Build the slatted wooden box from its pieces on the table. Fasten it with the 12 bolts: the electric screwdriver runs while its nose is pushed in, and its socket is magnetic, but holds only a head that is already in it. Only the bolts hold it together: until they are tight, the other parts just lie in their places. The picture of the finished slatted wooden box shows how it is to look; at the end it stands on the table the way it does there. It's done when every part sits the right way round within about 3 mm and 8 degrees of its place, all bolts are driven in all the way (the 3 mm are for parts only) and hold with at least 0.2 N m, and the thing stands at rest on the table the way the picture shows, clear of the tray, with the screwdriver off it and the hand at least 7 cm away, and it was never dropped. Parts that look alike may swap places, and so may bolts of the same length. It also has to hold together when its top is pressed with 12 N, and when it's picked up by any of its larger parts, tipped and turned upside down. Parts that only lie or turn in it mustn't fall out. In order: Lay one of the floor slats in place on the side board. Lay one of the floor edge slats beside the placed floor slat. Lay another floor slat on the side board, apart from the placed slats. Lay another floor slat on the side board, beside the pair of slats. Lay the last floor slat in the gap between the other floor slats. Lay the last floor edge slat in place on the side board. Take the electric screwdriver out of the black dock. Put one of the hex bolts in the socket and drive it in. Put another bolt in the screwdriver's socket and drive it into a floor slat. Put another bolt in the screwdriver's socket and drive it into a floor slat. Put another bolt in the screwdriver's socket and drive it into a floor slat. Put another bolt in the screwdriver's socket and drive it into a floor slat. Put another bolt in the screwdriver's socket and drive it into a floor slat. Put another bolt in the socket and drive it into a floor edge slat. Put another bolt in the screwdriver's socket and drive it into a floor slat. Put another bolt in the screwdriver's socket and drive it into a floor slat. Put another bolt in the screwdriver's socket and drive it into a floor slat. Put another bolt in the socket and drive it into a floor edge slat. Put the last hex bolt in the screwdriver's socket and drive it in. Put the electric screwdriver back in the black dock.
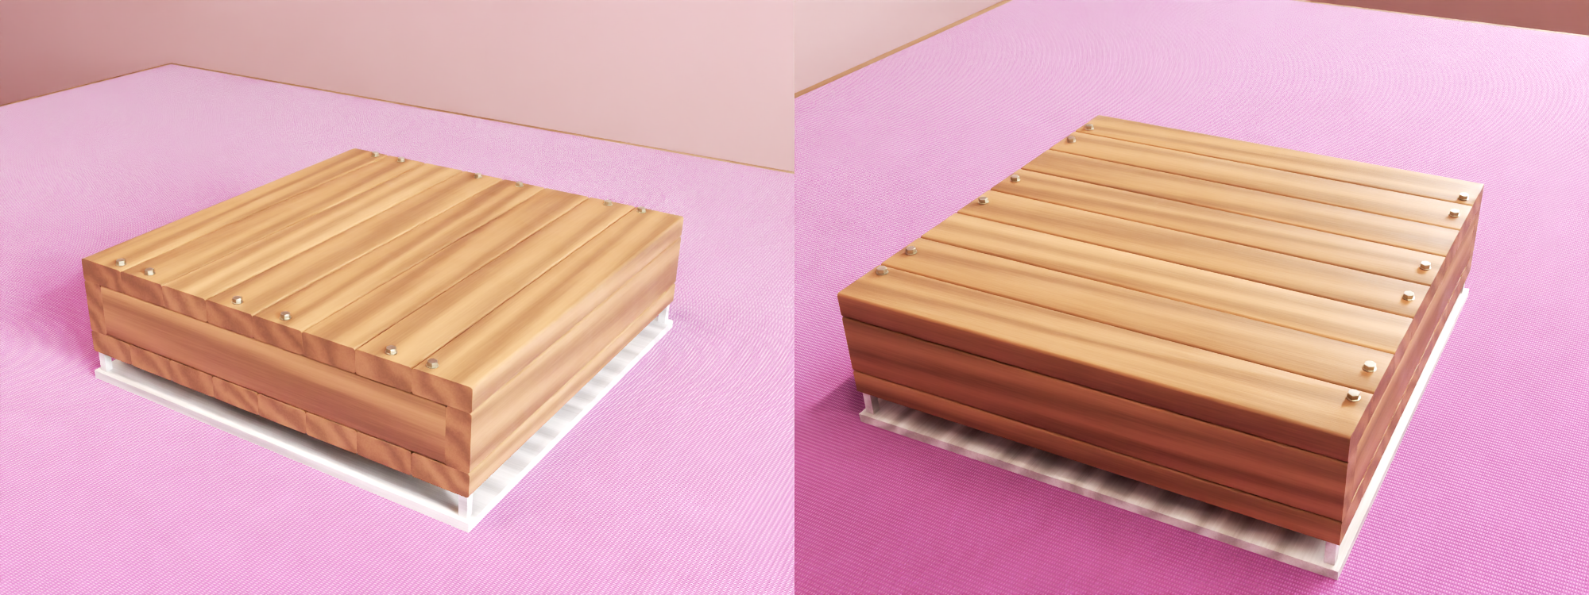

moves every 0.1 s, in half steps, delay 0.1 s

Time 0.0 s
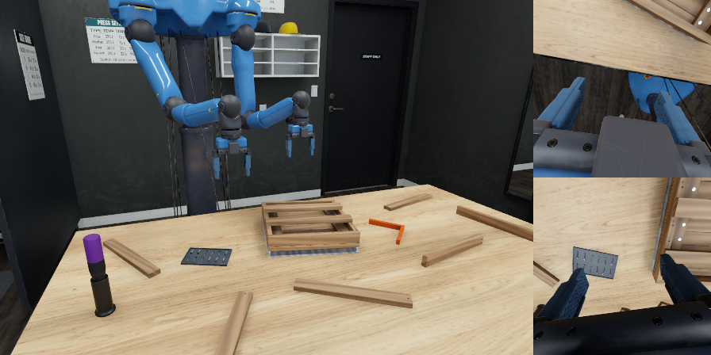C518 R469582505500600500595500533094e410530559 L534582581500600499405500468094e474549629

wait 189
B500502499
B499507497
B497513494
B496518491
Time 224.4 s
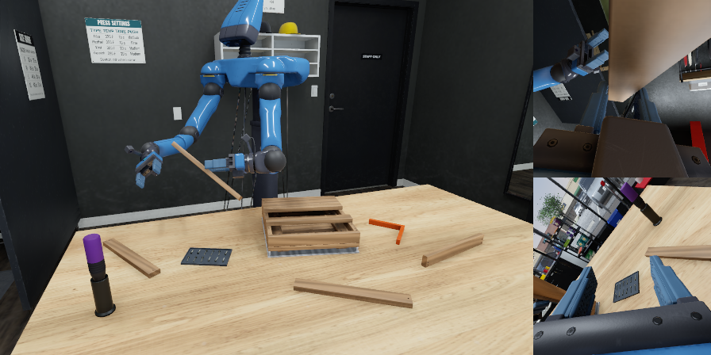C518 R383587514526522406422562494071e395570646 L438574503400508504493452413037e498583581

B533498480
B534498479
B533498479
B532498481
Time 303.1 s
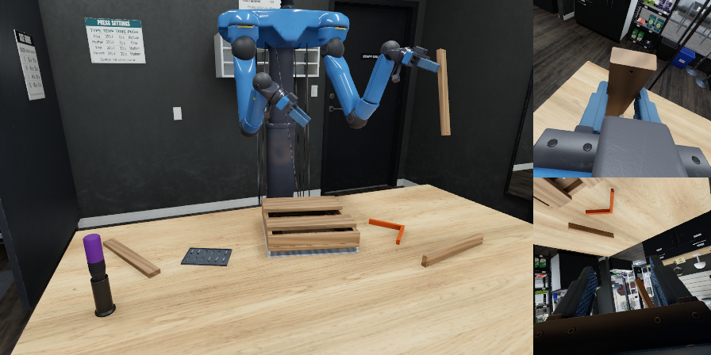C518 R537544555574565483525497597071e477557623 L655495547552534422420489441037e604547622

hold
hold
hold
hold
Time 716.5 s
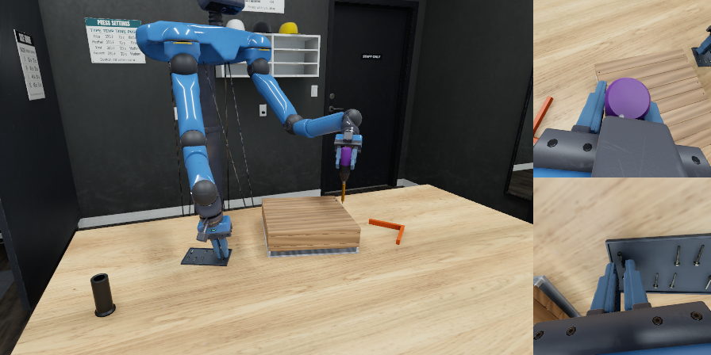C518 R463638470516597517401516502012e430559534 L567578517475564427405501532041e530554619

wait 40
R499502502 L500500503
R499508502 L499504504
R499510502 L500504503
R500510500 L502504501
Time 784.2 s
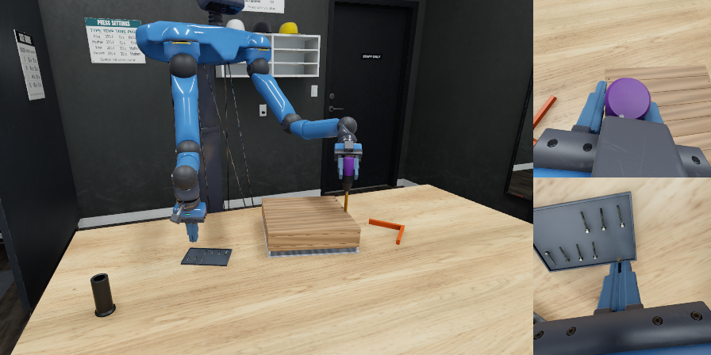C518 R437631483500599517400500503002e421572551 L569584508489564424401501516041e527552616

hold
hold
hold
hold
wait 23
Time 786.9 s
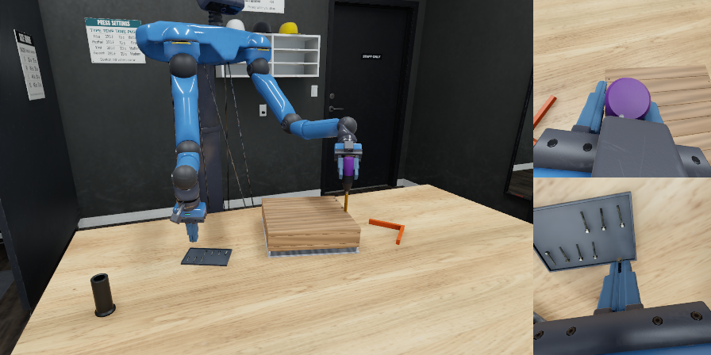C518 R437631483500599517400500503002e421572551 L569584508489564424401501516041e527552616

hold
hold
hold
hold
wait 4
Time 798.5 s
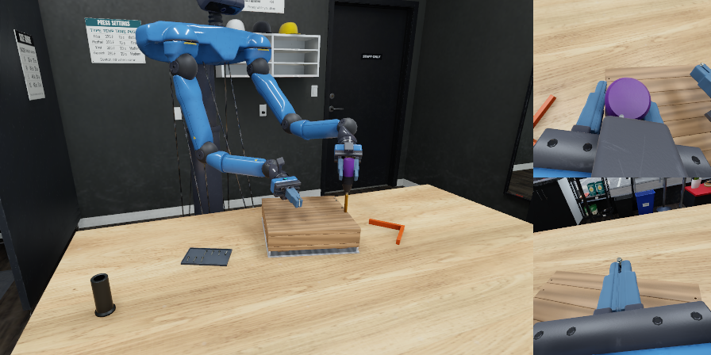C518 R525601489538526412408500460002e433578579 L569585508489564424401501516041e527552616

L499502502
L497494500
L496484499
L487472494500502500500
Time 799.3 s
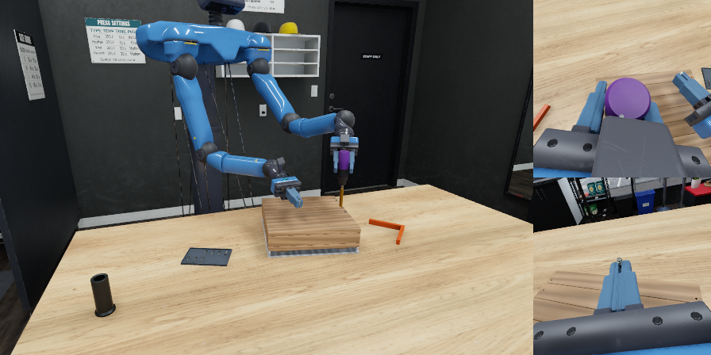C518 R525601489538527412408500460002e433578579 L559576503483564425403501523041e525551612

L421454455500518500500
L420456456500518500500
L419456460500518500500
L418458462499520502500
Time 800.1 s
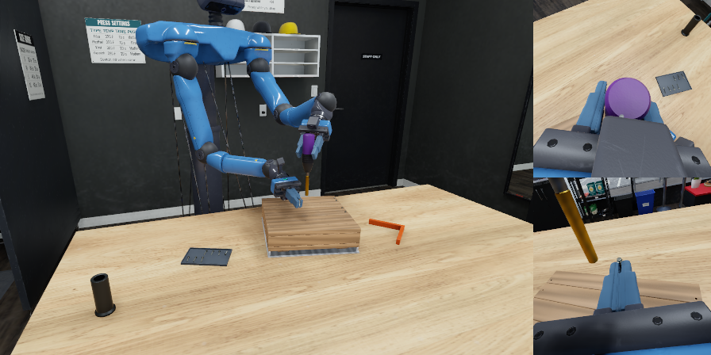C518 R525602488538527412408500460002e433578579 L526559485463564432412500547041e517538597

L476498488
L490504497500502500500
L497504500
L500502503
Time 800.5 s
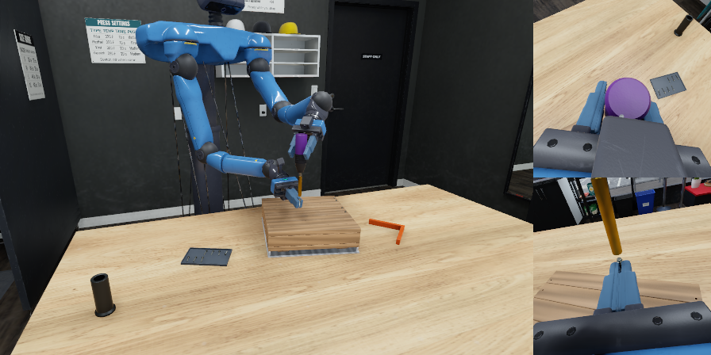C518 R525602488538527412408500460002e433578579 L522560483462564433413500550041e516536596

hold
hold
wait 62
L500498500
L500502500
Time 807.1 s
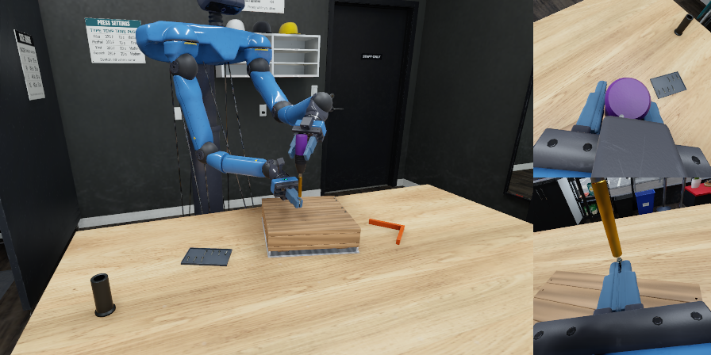C518 R525602488538527412408500460002e433578579 L523560483462564433413500550041e516536596

L500504500
L500504500
L500504500
L500502500
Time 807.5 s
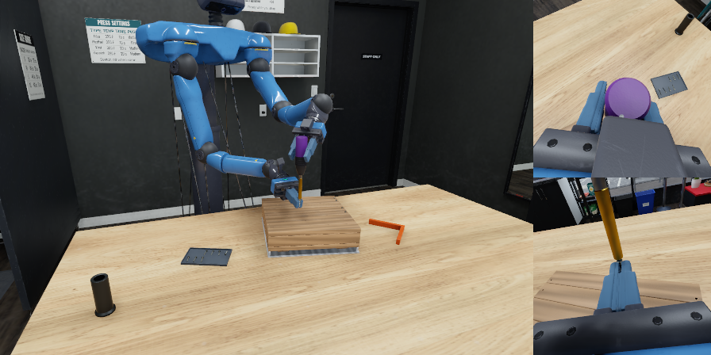C518 R525602488538527412408500460002e433578579 L523562483462564433413500550041e516536596

L499502502
L499500502
L500500500498494499500
L503498500498486499500
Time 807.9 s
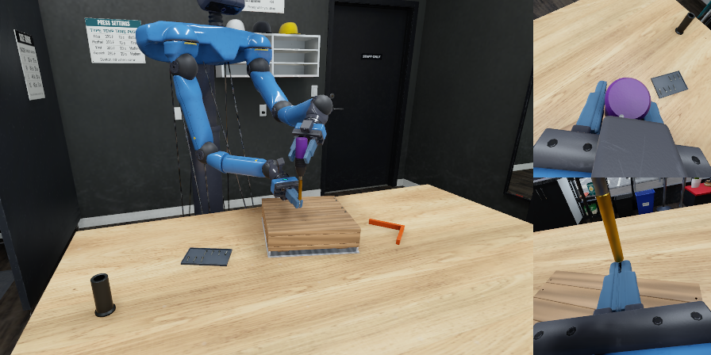C518 R525602488538527412408500460002e433578579 L523563483463564433412500548041e515537596

L503496500498482499500
L503496500498480499500
L503496500498484499500
hold
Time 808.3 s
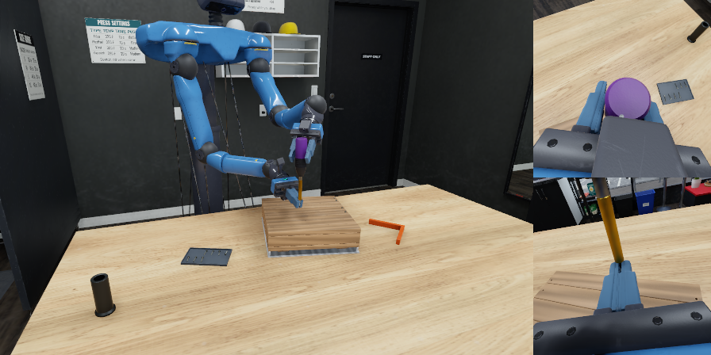C518 R525602488538527412408500460002e433578579 L523563483472564428407501536041e513542598

hold
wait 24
R499500502500500500514
R499500502500500500510
hold
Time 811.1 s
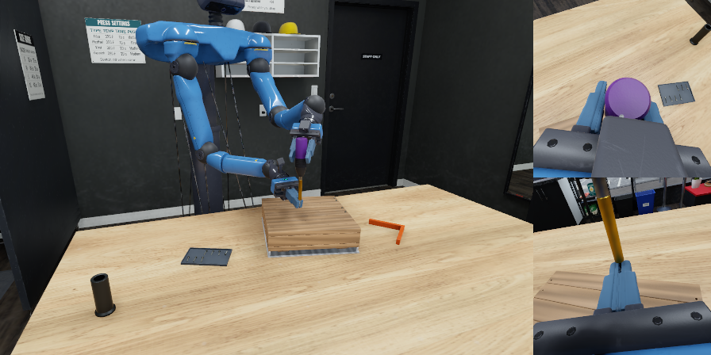C518 R525602488538526412408500460002e433578579 L523563483473564428407500536041e513542598

hold
hold
hold
hold
R497496507 L499492502
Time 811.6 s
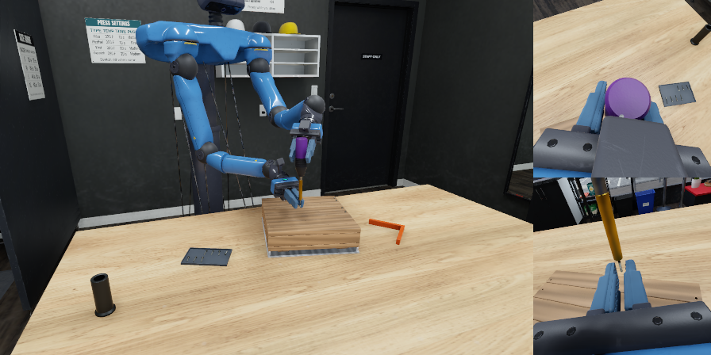C518 R525602489538527412408500460012e433578579 L523562483473564428407501536041e512542598

R493498515 L502486501
R485500522503504497500 L513480503500494500500
R477502525506508492500 L527482504500486500500
R472500522513512484500 L553496507500476500500
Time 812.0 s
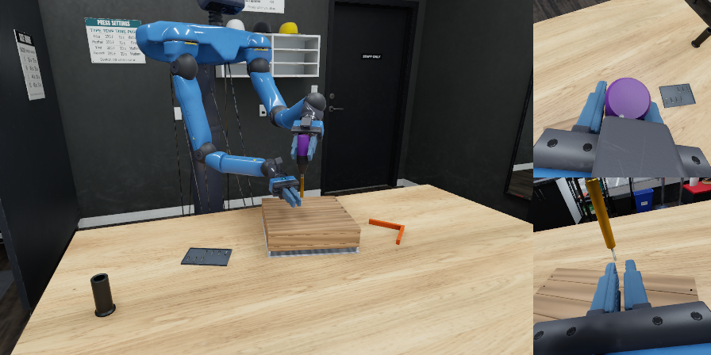C518 R521602493536528411407505464012e430579582 L528560483478564426404501529041e513542598

R468500511518518478500 L581510508500468500500
R466500498521526471500 L598520512500460500500
R465500490523530468500 L606528515500456500500
R464500487525532466500 L607534520500454500500
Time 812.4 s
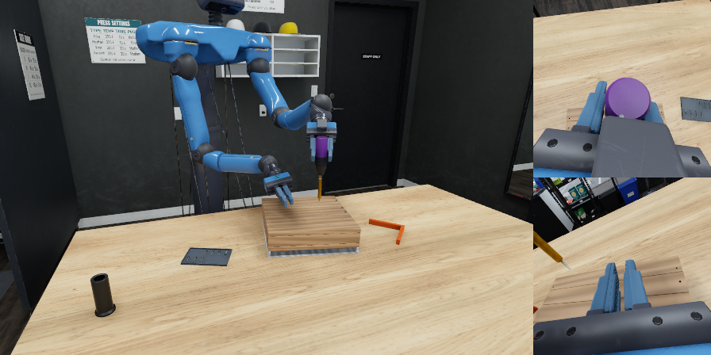C518 R515602493527535410406528482012e428580583 L547564485498564423400501503041e516544601

R464502487525532466500 L606536521500454500500
R464504487523532468500 L601538522500458500500
R464506487523532468500 L590534519500462500500
R463506488522534466500 L566530514500472500500
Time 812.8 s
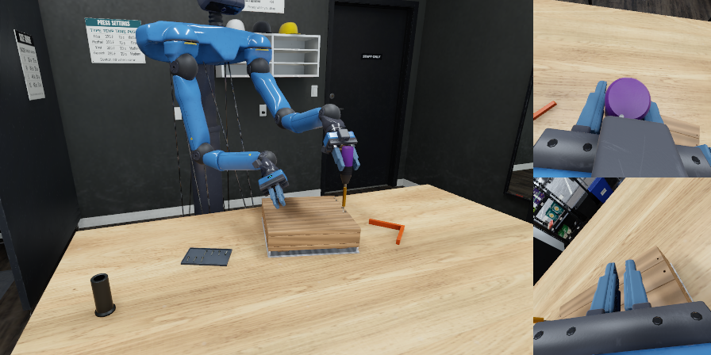C518 R506604490515547413418554516012e428579581 L571573489524564427405500469041e520544603

R465506490522536466500 L536524506501484498500
R465506490521536468500 L516518503501492498500
R465506490519536467500 L503510500
R463508491518536468500
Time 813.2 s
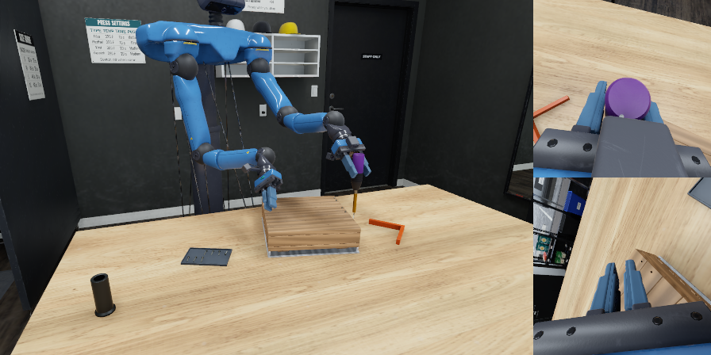C518 R498605487505558418442568545012e429579580 L574578489528564428407501464041e521542602

R465510490518536468500
R465512490518538468500
R466514491518538468500
R466514491517538470500
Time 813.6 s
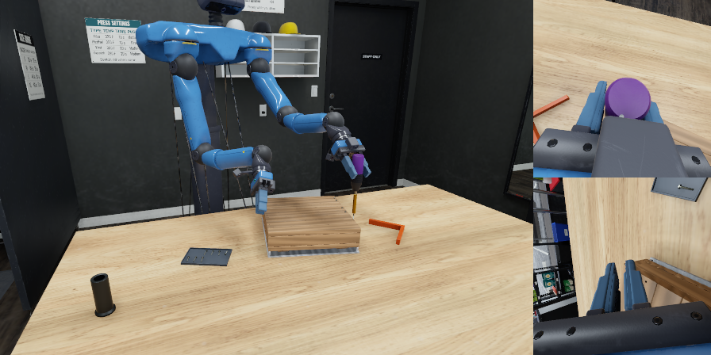C518 R492608485498567426471571564012e430579577 L574578489528564428407501464041e521542602

R465514492515540471500
R467514494517540473500
R468514492517540473500
R468516492515542471500
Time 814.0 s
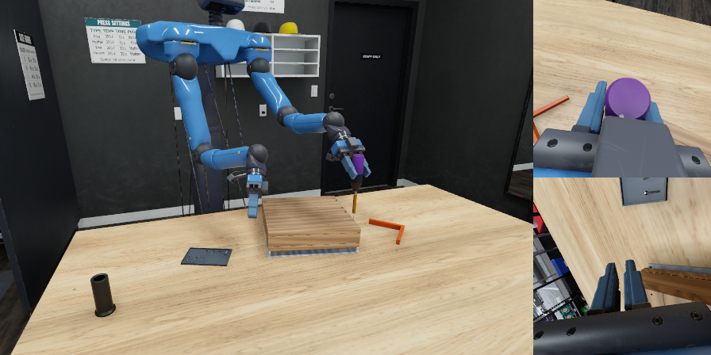C518 R484612483493576436509565576012e430578574 L574578489528564428407501464041e521542602

R466518491515542471500
R466520491515542471500
R468520492516542474500
R467520494514542476500
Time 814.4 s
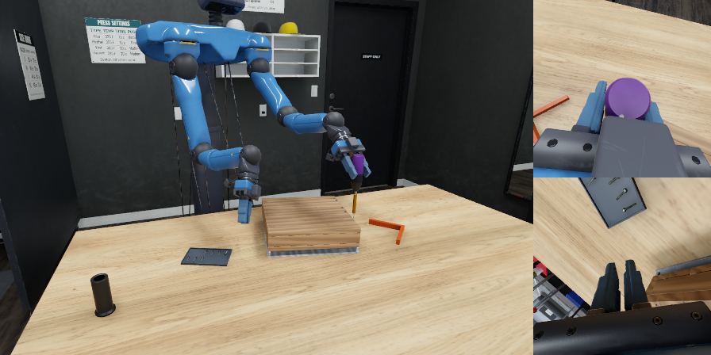C518 R477616481491585448546550574012e430577571 L574578489528564428407501464041e521542602

R467522494514544476500
R467522494514544476500
R468522492514544476500
R469524491516544477500
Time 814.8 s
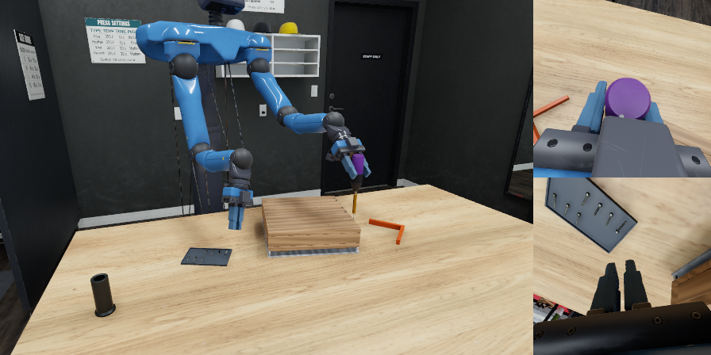C518 R469622479493592462579528554012e429577568 L574578489528564428407501464041e521542602

R468526489515544478500
R466526491515544478500 L499498502
R468526492516544480500
R469530493515542481500
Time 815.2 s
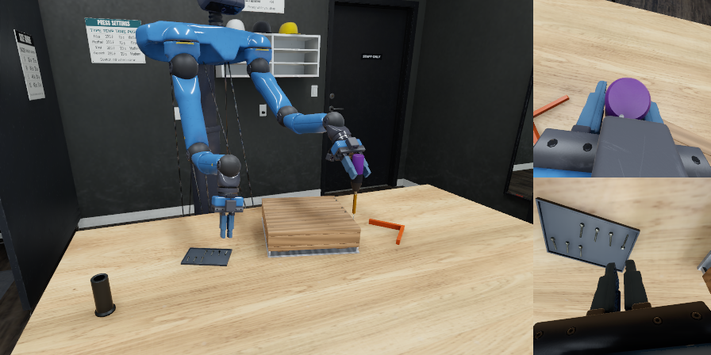C518 R463628477497597474595511530012e427576563 L574578489528564428407501464041e521542602

R474536494514538483500 L499496502
R480536497512528489500
R487532500508518493500
R493526502503508497500
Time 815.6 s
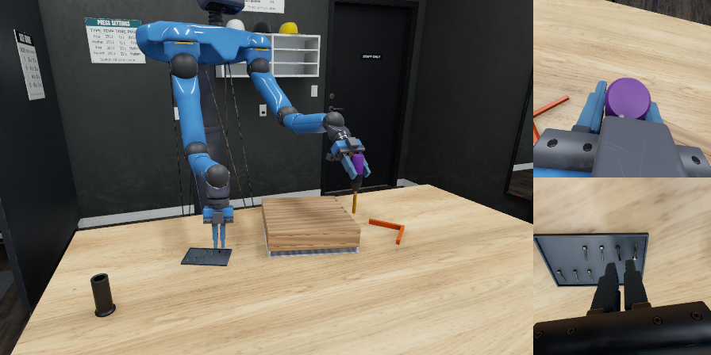C518 R459637476501599483600500507012e426575560 L574578489528564428407501464041e521542602

R497516500
R499508502
hold
hold
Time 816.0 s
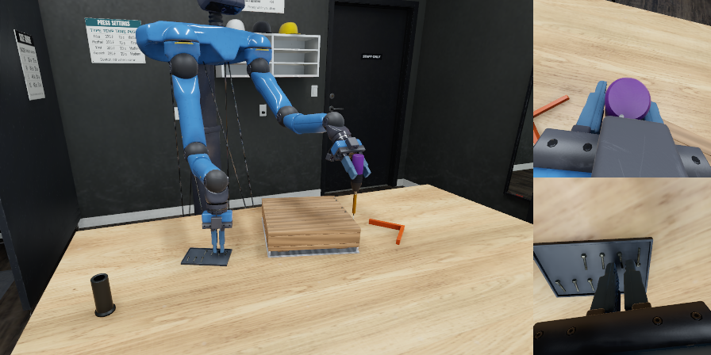C518 R459638476501599483600500507012e426575560 L574578489528564428407501464041e521542602

R500498500
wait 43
L499498502
R499502502 L497500500
R500506500500502500500 L496504499
R500510500 L496504499
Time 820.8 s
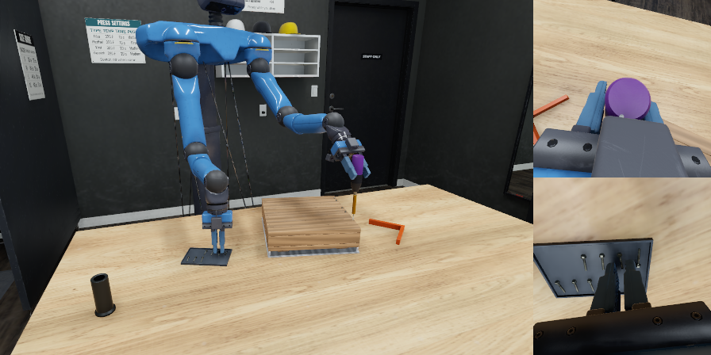C518 R459639476501599483600500507012e426575560 L574578489528564428407501464041e521542602

R500510500 L497504500
R499508502 L499504502
R499504502 L499502502
R500502500
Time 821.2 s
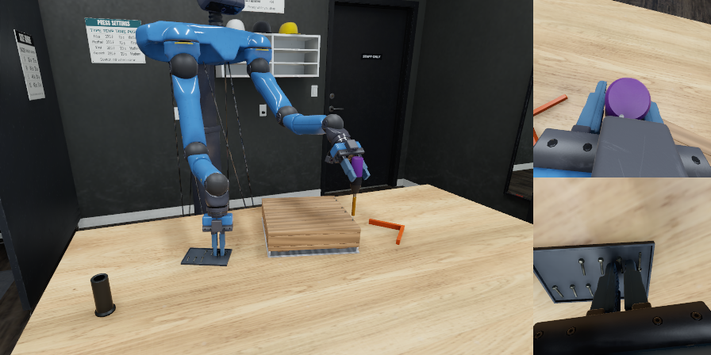C518 R459641476501599483600500506012e426575559 L574580489528564428407501464041e521542602

hold
hold
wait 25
R500500500500500500497 L499500502
L499506502
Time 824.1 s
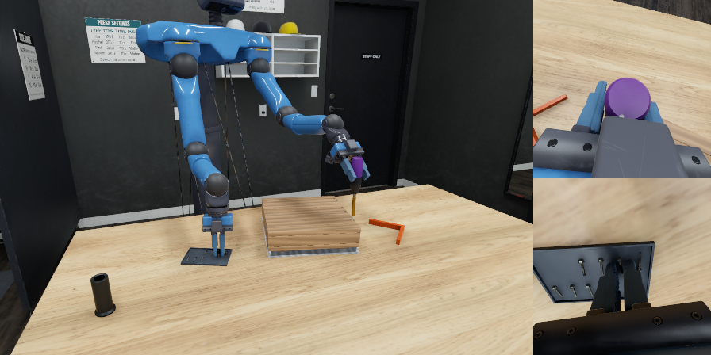C518 R459641476501599483600500506012e426575559 L574580489528564428407501464041e521543602

L498510499
L498512499
R497500500498500499497 L499510502
L499506502
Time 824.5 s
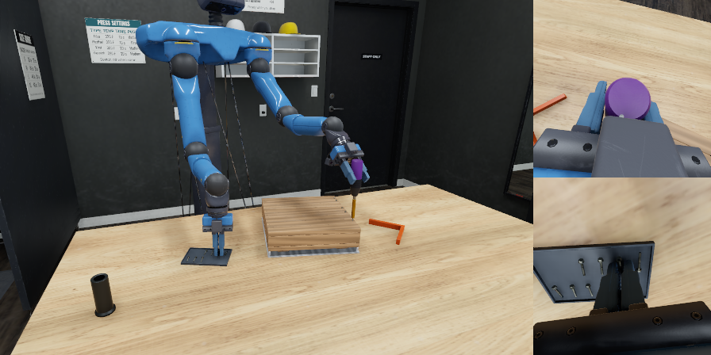C518 R459641476501599483600500507002e426575559 L574583489528564428407501464041e521542602

L499504502
R500502500500500500497 L499506502
L499508502
L499510502
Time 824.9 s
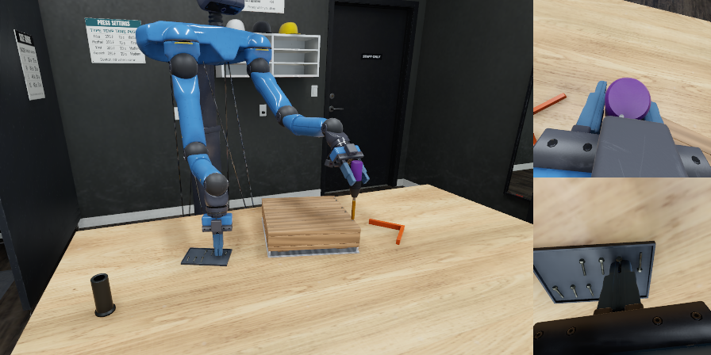C518 R458641476502598482600500507002e426575559 L573583489528564428407501464041e521542602

R500498500502500501505 L500512500
R500490500 L500512500
R501478498
R501466498
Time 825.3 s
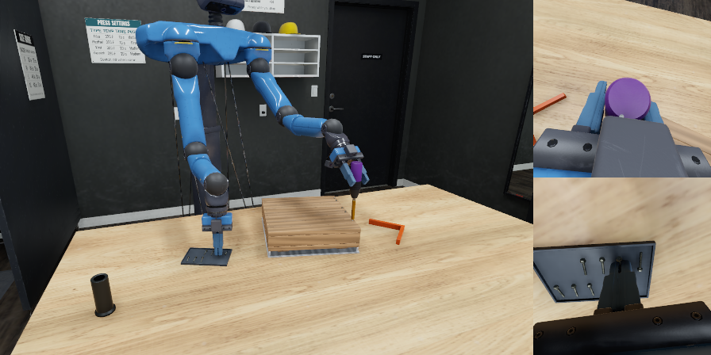C518 R458639476501599483600500506002e426575559 L574584489528564428407501464041e521542602

R501456498 L500510500
R501462498500500500500
R501476498 L500510500
R500490500
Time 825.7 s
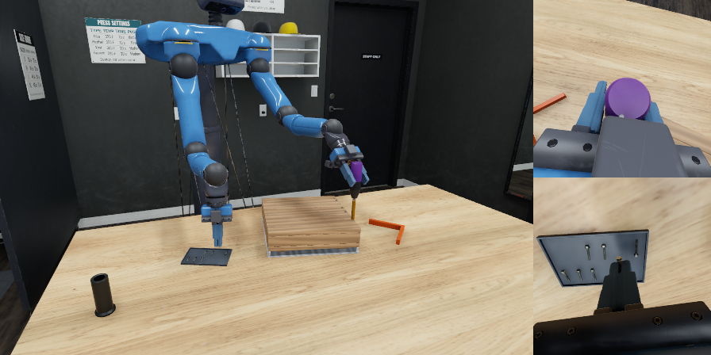C518 R458631476501598483600500507002e426575559 L574584489528564428407501464041e521542602

L498512499
hold
hold
R501500498
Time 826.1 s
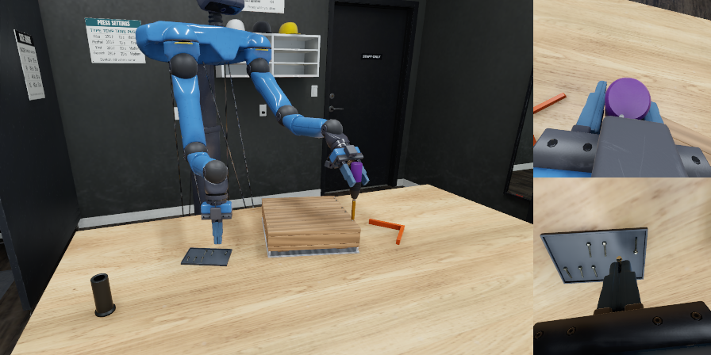C518 R458630476501599483600500507002e426575559 L574584489528564428407501464041e521542602

hold
hold
hold
hold
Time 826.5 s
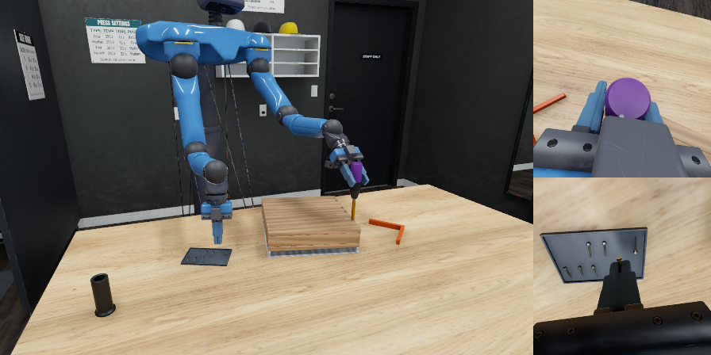C518 R458630476501599483600500507002e426575559 L574584489528564428407501464041e521542602

hold
hold
hold
hold
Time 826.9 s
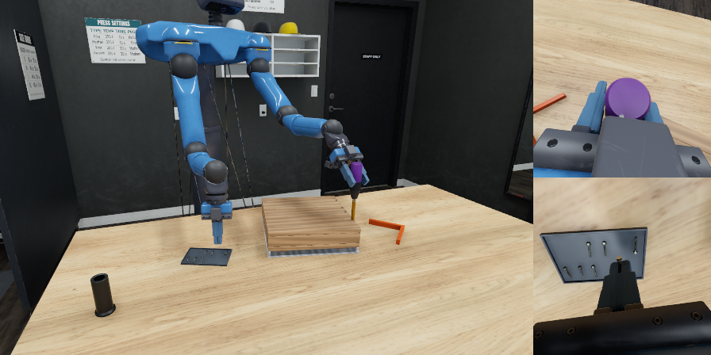C518 R458630476501599483600500507002e426575559 L574584489528564428407501464041e521542602

hold
hold
hold
hold
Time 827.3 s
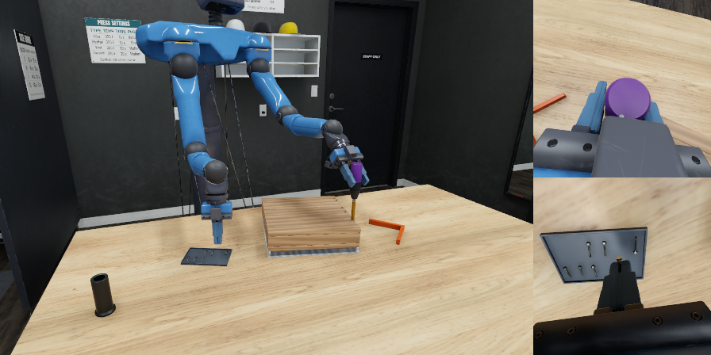C518 R458630476501599483600500507002e426575559 L574584489528564428407501464041e521542602

hold
hold
hold
hold
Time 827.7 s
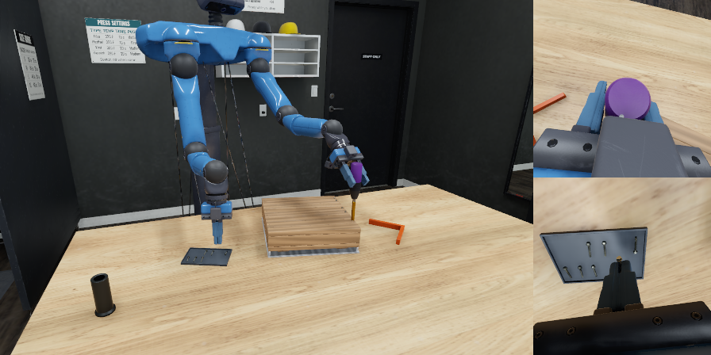C518 R458630476501599483600500507002e426575559 L574584489528564428407501464041e521542602

hold
hold
hold
hold
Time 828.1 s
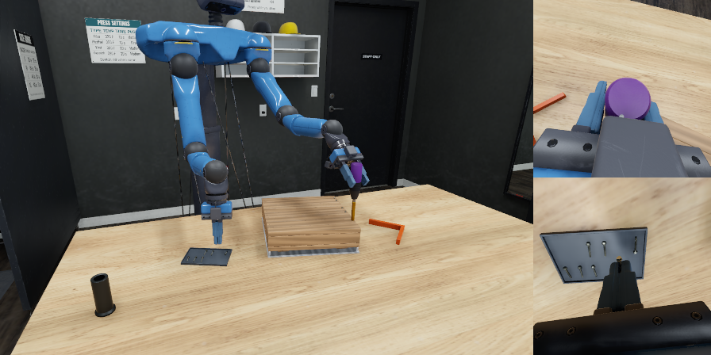C518 R458630476501599483600500507002e426575559 L574585489528564428407501464041e521542602

hold
hold
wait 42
R503496503501502498500
R512490507505502494500
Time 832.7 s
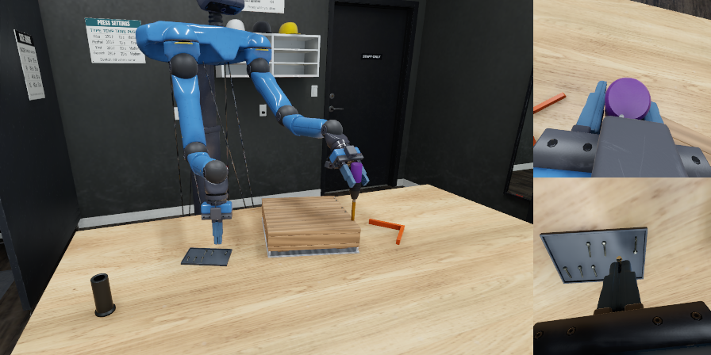C518 R459630476502599483600499506002e426575559 L574585489528564428407501464041e521542602

R526482518512506489500 L500508500
R541470528519510482500
R555460537526512477500 L500508500
R566454545533516475500
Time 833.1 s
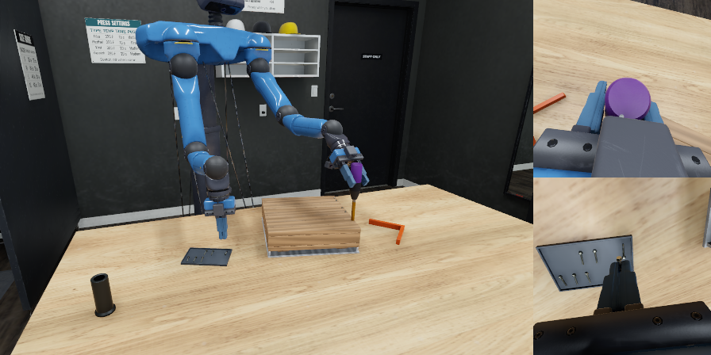C518 R467624482513599495599487498002e427574557 L574585489528564428407501464041e521542602

R572454550537518473500 L499510502
R574458549540518473500
R571462549543516475500
R571464552543516478500 L500510500
